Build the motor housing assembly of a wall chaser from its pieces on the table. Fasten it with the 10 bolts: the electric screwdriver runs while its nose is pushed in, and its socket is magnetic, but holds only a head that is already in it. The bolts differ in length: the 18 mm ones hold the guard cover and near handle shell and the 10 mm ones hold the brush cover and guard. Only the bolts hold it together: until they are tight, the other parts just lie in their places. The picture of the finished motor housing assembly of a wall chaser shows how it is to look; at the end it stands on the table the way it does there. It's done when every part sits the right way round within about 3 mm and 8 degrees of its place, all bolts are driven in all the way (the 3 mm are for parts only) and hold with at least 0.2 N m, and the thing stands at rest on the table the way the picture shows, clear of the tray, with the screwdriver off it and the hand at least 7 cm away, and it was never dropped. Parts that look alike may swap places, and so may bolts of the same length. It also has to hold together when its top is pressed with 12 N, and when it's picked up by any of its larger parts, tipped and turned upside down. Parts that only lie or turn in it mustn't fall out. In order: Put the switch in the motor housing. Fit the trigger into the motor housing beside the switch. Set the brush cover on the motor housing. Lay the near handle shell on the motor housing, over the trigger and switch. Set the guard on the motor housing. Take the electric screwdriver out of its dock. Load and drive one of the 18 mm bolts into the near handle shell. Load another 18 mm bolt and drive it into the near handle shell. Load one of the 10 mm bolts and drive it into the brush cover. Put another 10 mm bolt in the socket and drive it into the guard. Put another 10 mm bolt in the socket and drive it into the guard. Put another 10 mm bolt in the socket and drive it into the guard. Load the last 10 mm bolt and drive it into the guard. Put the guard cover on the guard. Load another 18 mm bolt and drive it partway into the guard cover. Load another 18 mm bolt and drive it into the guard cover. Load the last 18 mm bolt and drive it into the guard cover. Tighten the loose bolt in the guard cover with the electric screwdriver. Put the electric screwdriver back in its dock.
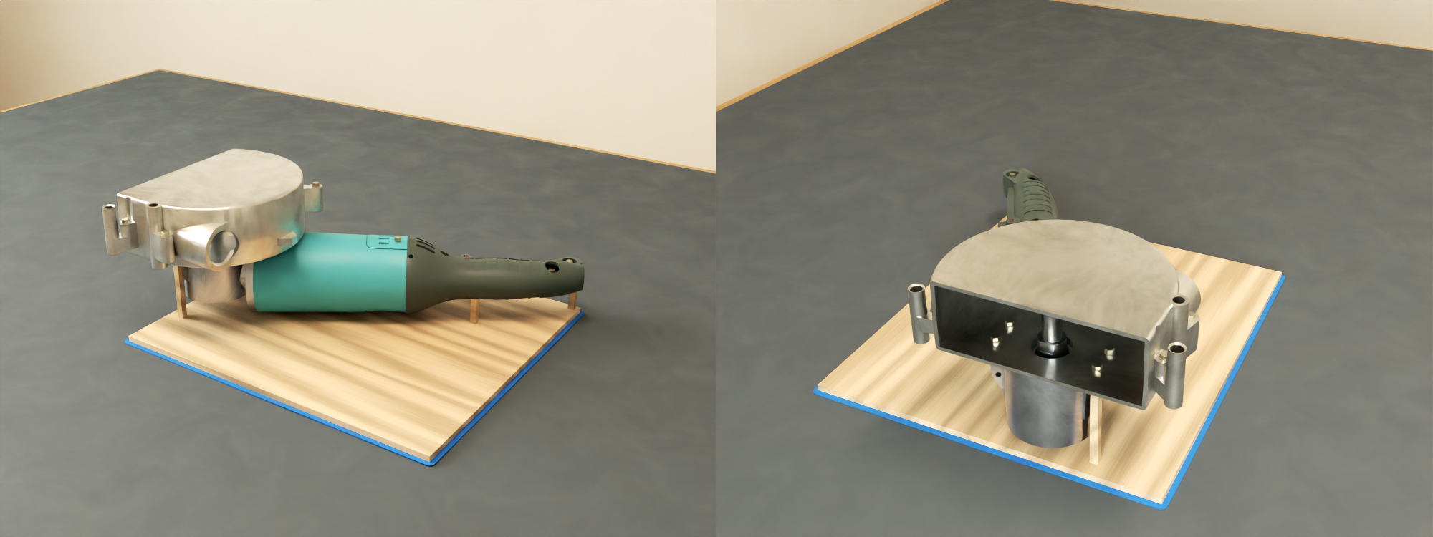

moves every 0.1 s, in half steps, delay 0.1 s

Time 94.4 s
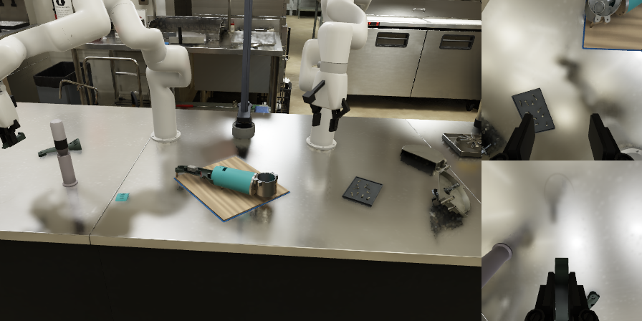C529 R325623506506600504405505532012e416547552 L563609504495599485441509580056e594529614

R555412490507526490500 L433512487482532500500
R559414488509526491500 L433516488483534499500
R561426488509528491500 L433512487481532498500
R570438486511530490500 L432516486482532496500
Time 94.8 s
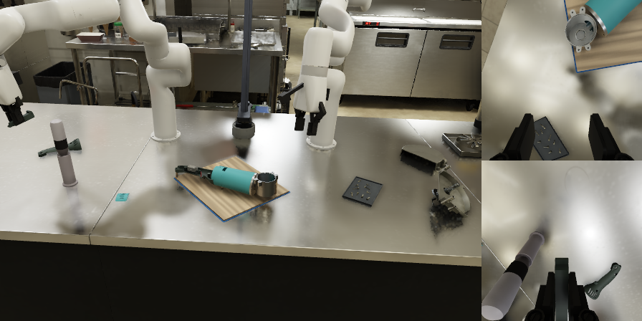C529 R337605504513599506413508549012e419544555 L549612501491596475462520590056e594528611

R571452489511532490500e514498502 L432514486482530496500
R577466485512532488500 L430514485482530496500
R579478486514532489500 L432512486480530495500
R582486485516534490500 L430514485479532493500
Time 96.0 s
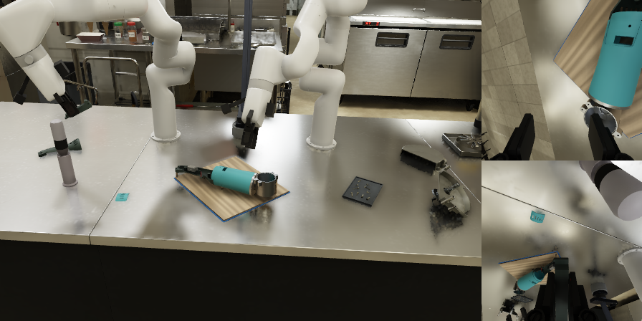C529 R385599496538591518468495595012e436544556 L505621493480583447528556578056e582527586

R577534485520532494500 L432514486477526487500
R580538484520530494500 L432514484478526485500
R579538486520530494500e534516494 L430514485479526484500
R578538488522530495500 L432510484479524484500
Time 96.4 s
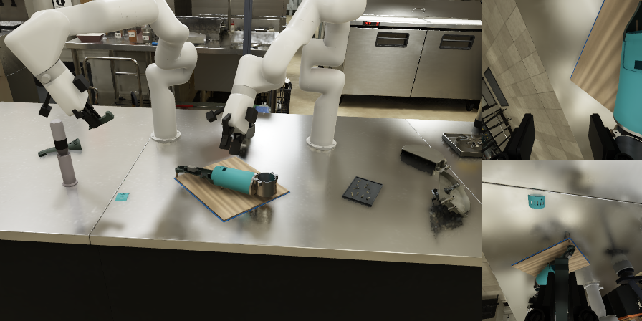C529 R401606493547586521490481598012e443546555 L491624489477576439547564561056e577530574

R578538488524530496500 L432512486477524483500
R579540486524528496500 L432512486476524485500
R579542486524528496500e530522492 L441512490480520486500
R577540487524528496500 L451508491484516488500
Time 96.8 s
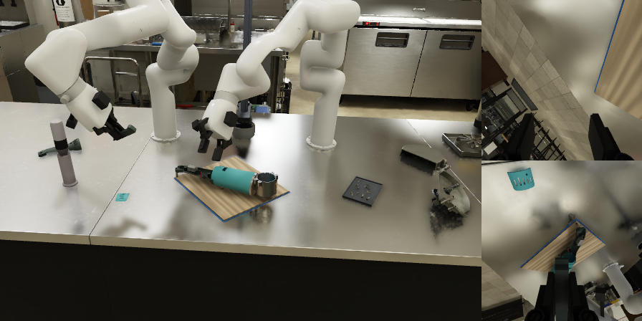C529 R418614490554580525509465593012e449550554 L477626486475568432563565542056e570534565

R579544486524528496500 L463504494487512490500
R577544487524528496500 L478506496492508494500
R579544486526526497500e526524492 L490502498495504497500
R579546486528526497500
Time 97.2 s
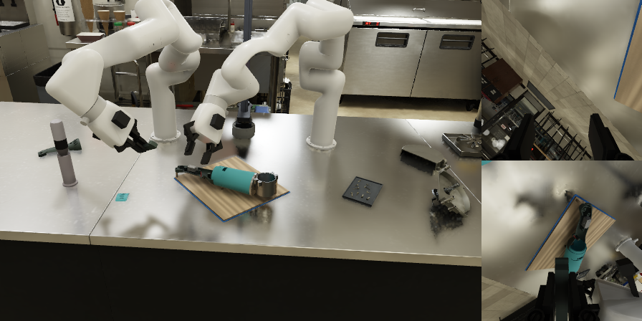C529 R434623487561574527526448581012e454555552 L470627485473564428570564531056e567537562

R577548487526524497500
R572550487526524497500
R565552488523522498500e520530490 L501500498
R552544489520518500500
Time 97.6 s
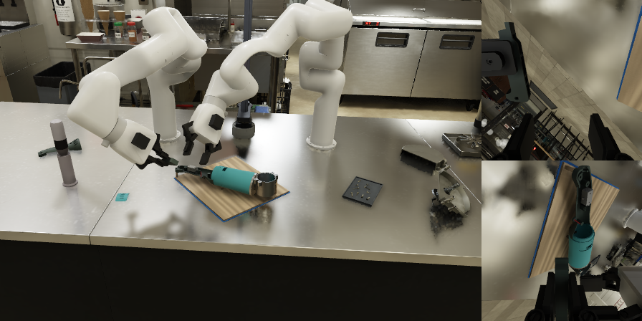C529 R451634484568567531538433564012e458560550 L470627485473564428570564531056e567537562

R537534491513514500500
R525524494507508499500
R511512496504504500500
hold
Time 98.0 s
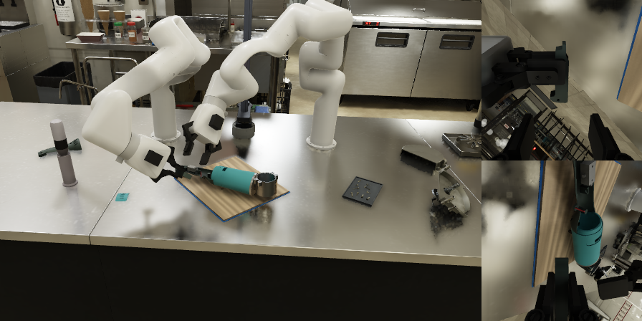C529 R458640483570564531542427554012e460563549 L470627485473564428570564531056e567537562

hold
R500500500
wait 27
L498502499
L498504495
L496510489501500498475
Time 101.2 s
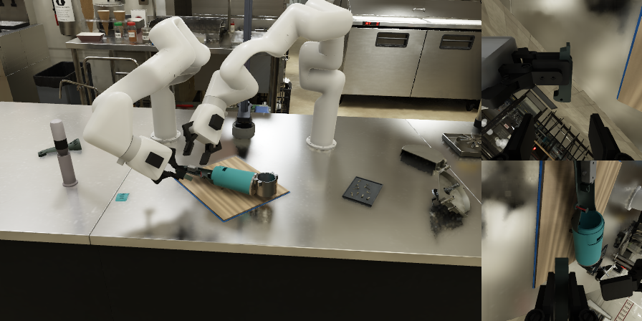C529 R458640483570564531543427554012e460563549 L470628485473564428570564531056e566537562

L495514482
L494518480
L492518479502498501500
L493514481
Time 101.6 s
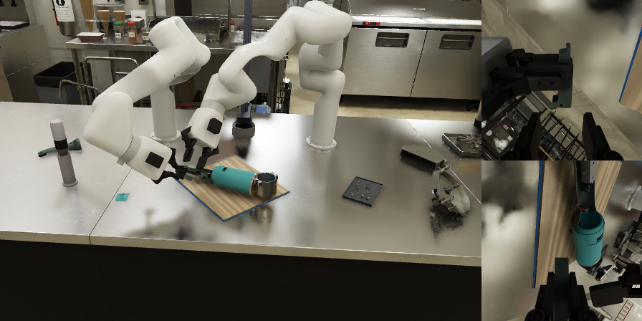C529 R458640483570564531543427554012e460563549 L469631481474565428571563531034e565540558

L495510487
L497506492
hold
hold
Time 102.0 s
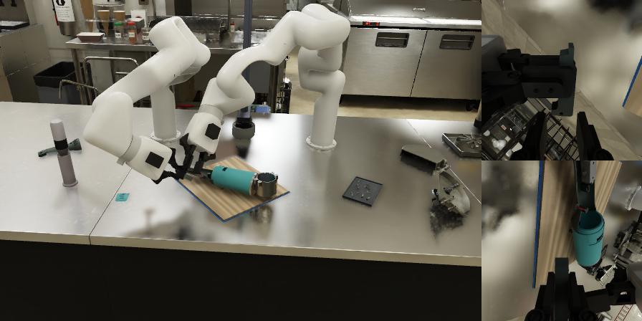C529 R458640483570564531543427554012e460563549 L468633479474565429570563532031e564541556

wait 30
L501502498
hold
L499504497
L497502496
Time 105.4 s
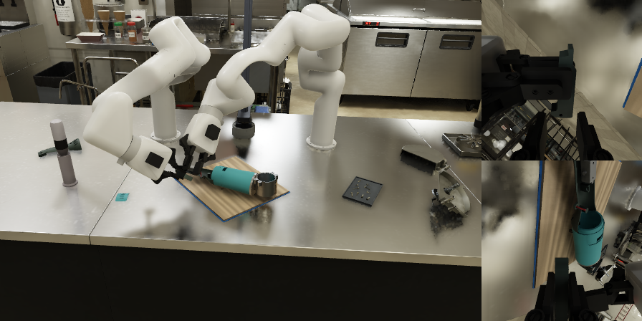C529 R458640483570564531543427554012e460563549 L468633479474565429570563532031e563542556

L498504495
L499504493498500499500
L498506495
L498506495
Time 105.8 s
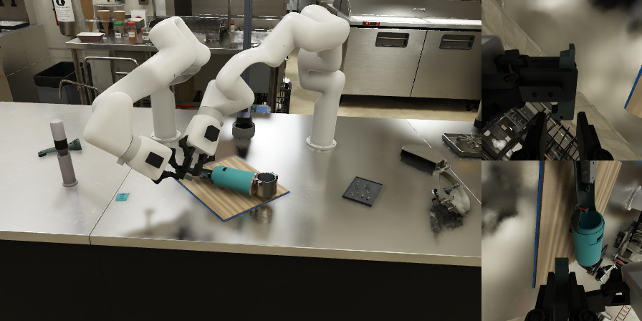C529 R458640483570564531543427554012e460563549 L467634477474565428571563532031e563543555

L497504492
L499506493
L498506495
L496504494
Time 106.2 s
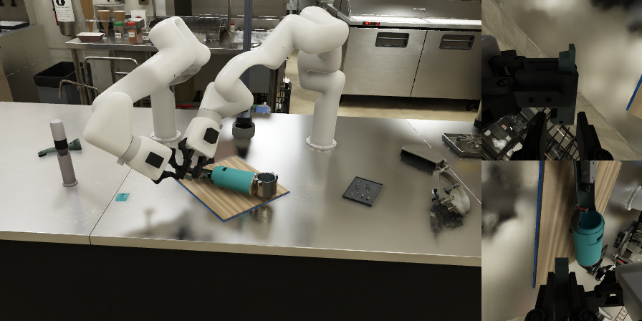C529 R458640483570564531543427554012e460563549 L467635476474565428571563532031e562544554

L498504495
L499504497
hold
hold
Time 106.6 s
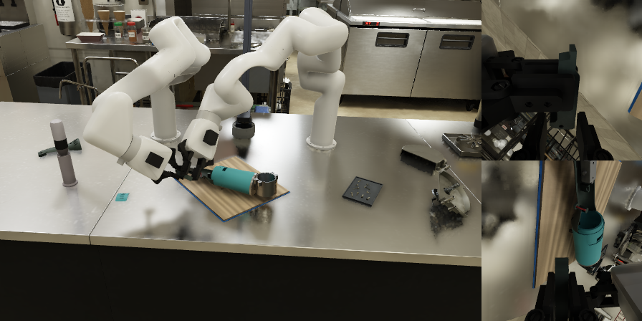C529 R458640483570564531543427554012e460563549 L467636475474565428571563532031e562544553

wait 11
L500500500500500500469
hold
hold
hold
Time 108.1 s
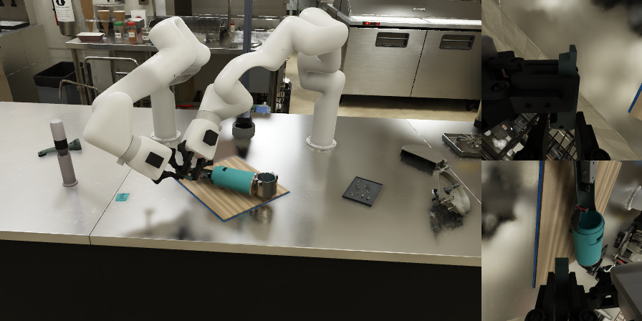C529 R458640482570564531543427554012e460563549 L467636475474565428571563532025e562544553

hold
hold
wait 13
R500500500500500500514
R500500500500500500507
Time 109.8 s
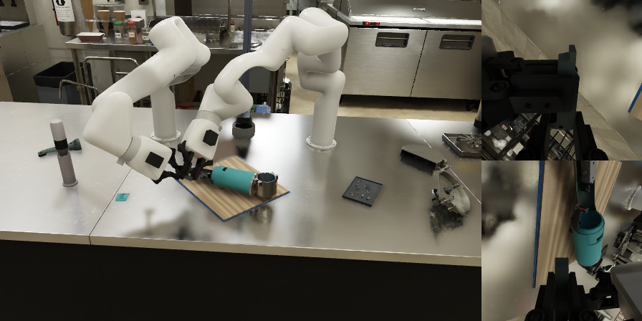C529 R458640482570564531543427554012e460563549 L467636475474565428571563532024e562544553

hold
hold
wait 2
R496498498
R491492496
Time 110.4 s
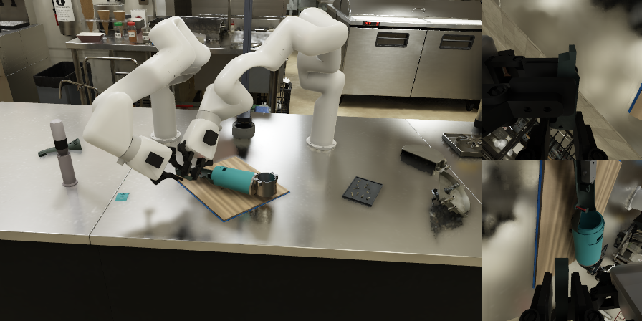C529 R458640483570564531543427554019e460563549 L467636475474565428571563532024e562544553

R485486493
R478480490
R473476487
R468472487
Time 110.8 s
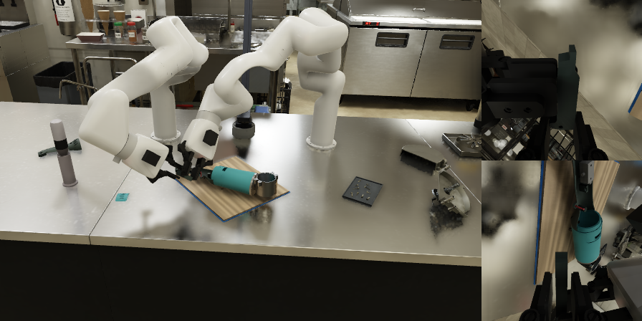C529 R454637481570564531543427554019e456563547 L467636475474565428571563532024e562544553

R473472487
R478480490
R485486493
R493492497
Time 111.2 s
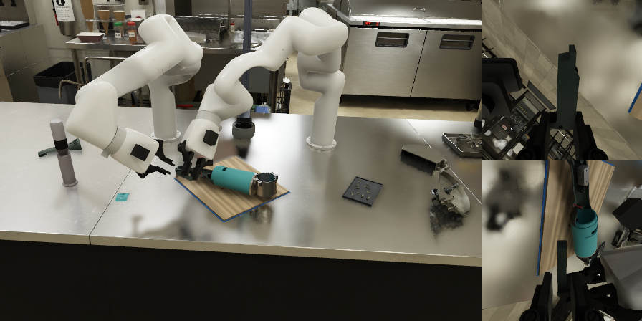C529 R449632479570564531543427554019e453562546 L467636475474565428571563532024e562544553

hold
hold
hold
hold
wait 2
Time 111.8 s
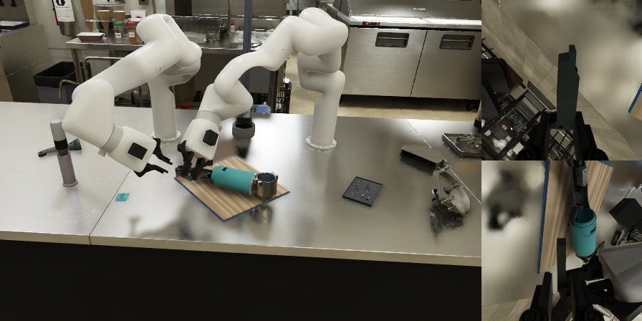C529 R448631478570564531543427554019e452562546 L467636475474565428571563532024e562544553

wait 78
R498500504 L499502502502498501500
R491496509496500503500e512496508 L500502504504498500500
R482490520492498507500 L501502512510496498500
R469482534489496515500 L503502521515492496500
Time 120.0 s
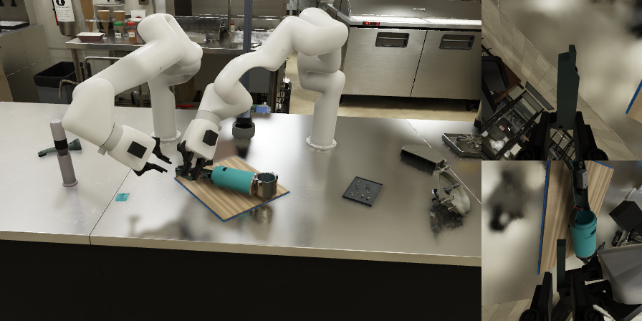C529 R446631480568566530544430556019e454561547 L467636476476567430570562535024e562544553

R456474548486494520500 L504504529520486496500
R446466559484494526500e542462561 L505506536523482493500
R441464565482492529500 L506506538528480493500
R440464567481490531500 L503504541528480493500
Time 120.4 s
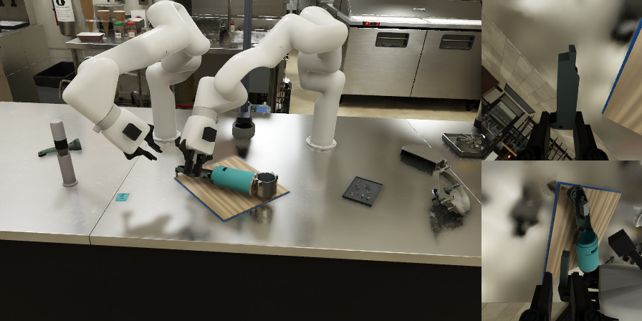C529 R436625492555580524552445565019e462553559 L468637483487579440568552552024e562543554

R437464568481492531500e548480573 L505506542528480493500
R439464569481490531500 L505508542528480491500
R437462568483490532500 L506506540527478489500
R437464568485490533500 L507506543527478489500
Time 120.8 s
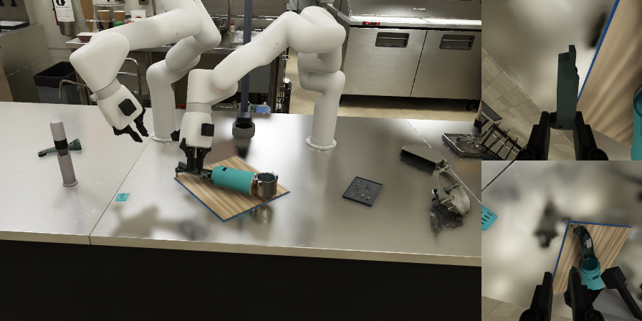C529 R423617506535592515557466575019e472550574 L469639492500589455561536571024e561545553

R437462570485490533500 L505504546527478490500
R437462570485490533500 L506506545526476488500
R441464565486490529500 L506508540524478487500
R448468560488492525500 L505508542524478487500
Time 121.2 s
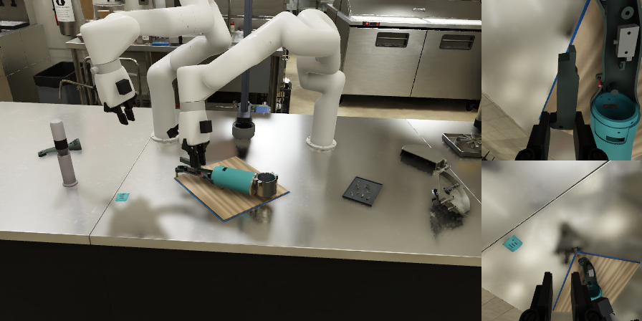C529 R410610520514599505557488581019e482555586 L470640501513595473550517585024e557547552

R456472548492494523500 L506510538523480489500
R471482533494494517500 L504516530518484489500
R482488520497496512500 L503522521513488491500
L502526514507492494500
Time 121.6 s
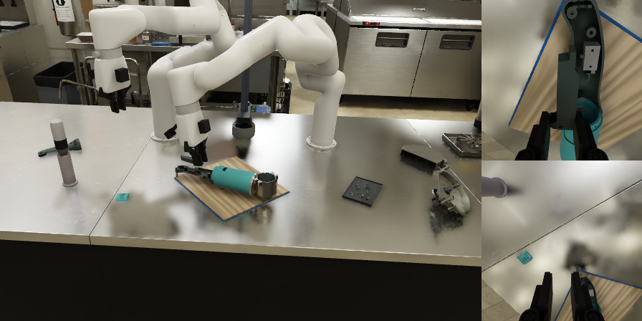C529 R403605528501600500555500584019e486560591 L471643508523597488541501591024e553552550

R497498501 L501524503
R500500500 L499520502
L499514502500500500500
hold
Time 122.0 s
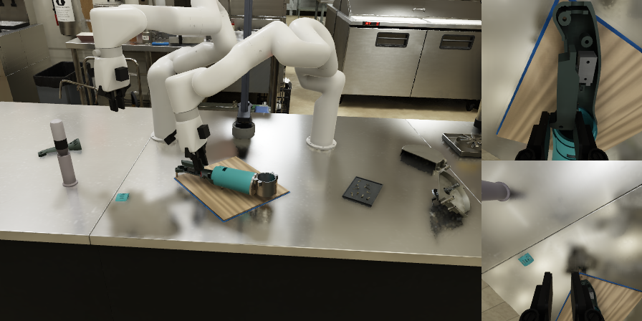C529 R403605528501600500555500584019e486561590 L471647509524597490539500592024e552554549

hold
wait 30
L500502500
L500504500501500498500
L500506500
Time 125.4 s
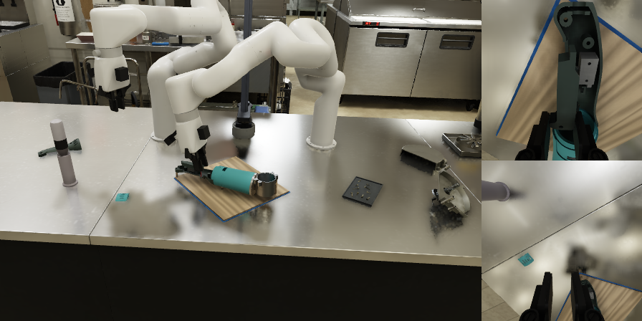C529 R403605528501600500555500584019e486561590 L471648509524597490539500592024e552554549

L500506500
L500508500
L500510500
L500512500
